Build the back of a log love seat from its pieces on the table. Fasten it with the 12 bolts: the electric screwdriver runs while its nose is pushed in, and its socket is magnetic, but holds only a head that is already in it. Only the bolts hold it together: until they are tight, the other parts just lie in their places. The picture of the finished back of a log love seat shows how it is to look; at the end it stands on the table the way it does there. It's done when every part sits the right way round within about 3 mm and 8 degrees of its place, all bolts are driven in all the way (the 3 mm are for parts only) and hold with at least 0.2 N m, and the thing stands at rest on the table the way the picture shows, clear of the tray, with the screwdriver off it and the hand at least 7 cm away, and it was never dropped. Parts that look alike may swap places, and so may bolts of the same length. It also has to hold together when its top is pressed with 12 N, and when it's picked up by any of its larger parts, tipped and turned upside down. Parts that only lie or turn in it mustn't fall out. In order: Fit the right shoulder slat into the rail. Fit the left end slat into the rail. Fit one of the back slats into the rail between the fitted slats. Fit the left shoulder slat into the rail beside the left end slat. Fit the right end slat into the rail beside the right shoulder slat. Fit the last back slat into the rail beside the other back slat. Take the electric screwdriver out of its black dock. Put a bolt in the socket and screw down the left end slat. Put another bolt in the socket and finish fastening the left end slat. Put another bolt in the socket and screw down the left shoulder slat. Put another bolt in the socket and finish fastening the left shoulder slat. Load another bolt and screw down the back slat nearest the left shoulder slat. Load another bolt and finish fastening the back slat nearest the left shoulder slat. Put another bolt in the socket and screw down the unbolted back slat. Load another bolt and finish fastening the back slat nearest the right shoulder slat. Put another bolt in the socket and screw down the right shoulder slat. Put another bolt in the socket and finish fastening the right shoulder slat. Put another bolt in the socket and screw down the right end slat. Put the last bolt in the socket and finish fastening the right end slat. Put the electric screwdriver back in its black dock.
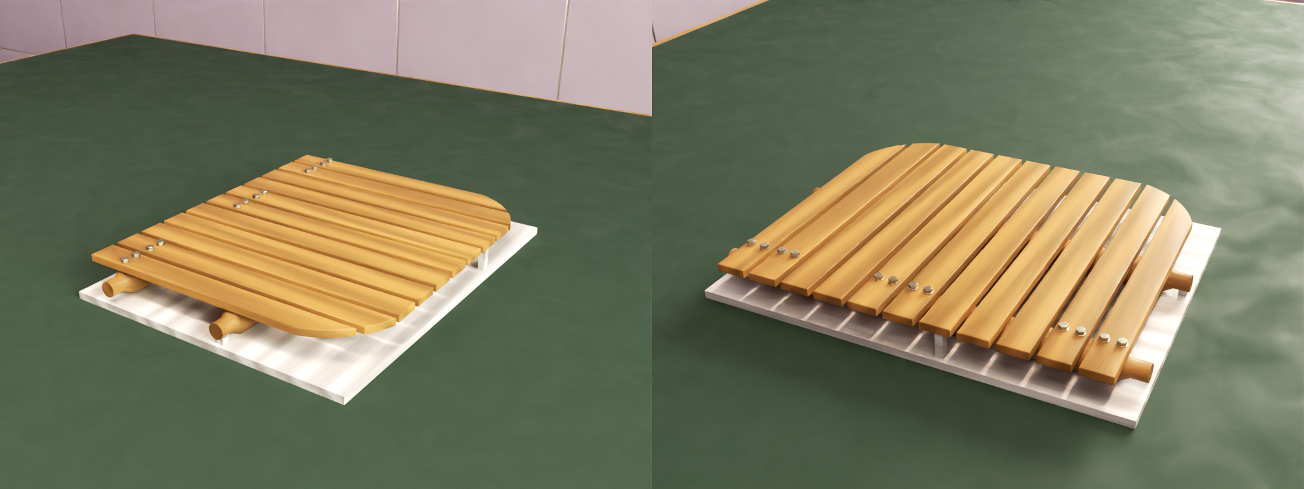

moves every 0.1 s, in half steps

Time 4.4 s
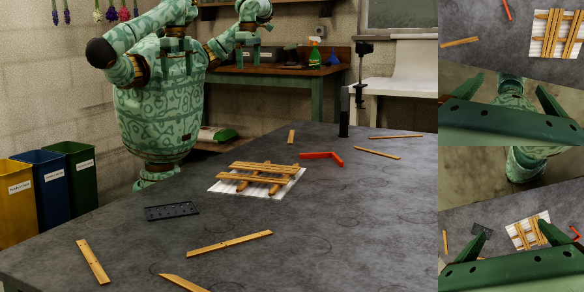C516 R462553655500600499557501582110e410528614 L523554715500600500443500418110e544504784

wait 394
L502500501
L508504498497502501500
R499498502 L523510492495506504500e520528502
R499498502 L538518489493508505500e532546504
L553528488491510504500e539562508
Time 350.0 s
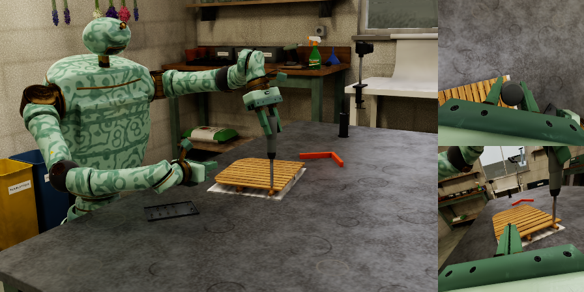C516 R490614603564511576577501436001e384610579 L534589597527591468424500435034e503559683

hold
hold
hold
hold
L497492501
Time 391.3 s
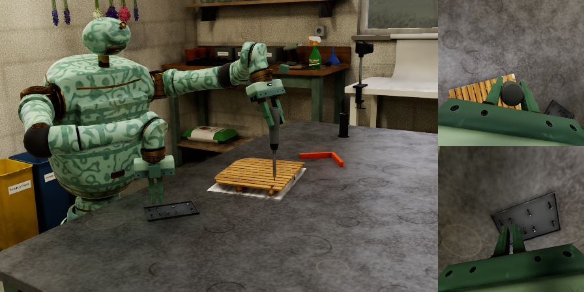C516 R448633578499600500599501514008e377580563 L537585603527591468423501437034e506558687

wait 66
R499504502 L497498501
R499510502500498500500 L497504501
R500518500500496500500 L497508501
R500524500498494499500 L499510502
R499526502 L498508503
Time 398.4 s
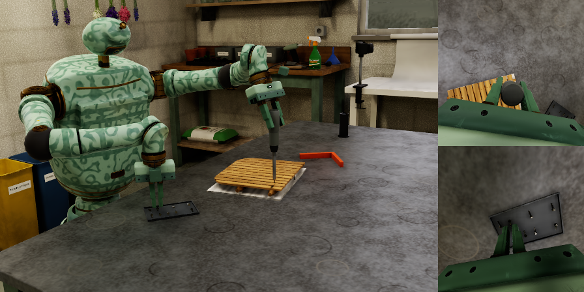C516 R448636578499600500599501517008e377582563 L537587602527591468423501437034e506559688

R499520502500498500503 L498506503
R499512502500500500503 L498504503
R500504500500500500489 L499504502
L497504501
L497502501
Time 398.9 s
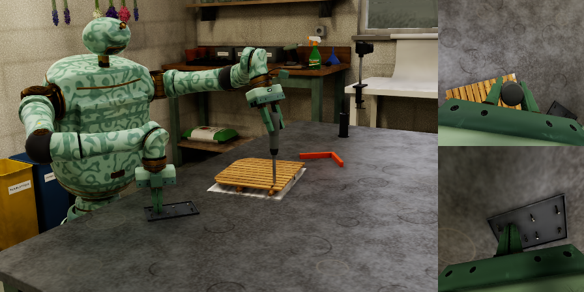C516 R448639578499600500598501518001e377584564 L537589603527591468423501437034e506560688

R499500502 L497502501
L497502501
hold
hold
hold
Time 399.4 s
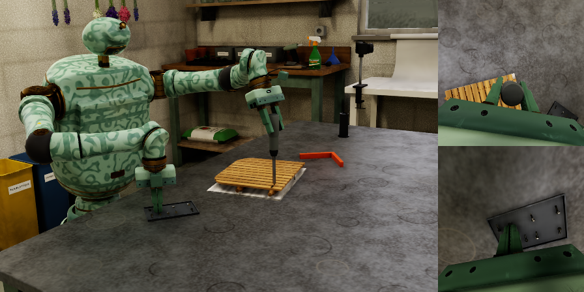C516 R448639578499600500598501518001e377584564 L536590603527591468423501437034e506561688

hold
hold
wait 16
R497492501 L499502502
R497480501 L499504502
R502460501501502498500 L499508502
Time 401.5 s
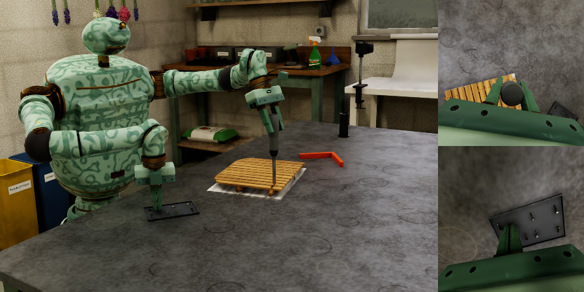C516 R448637579499600500598501518001e377583564 L536590603528590467423501437034e507561689

R505446503505504496500 L499510502
R515448511512508491500 L500510500
R528460520522516485500e494504499 L500510500
R545474530536526477500 L500510500
R557482537546532471500
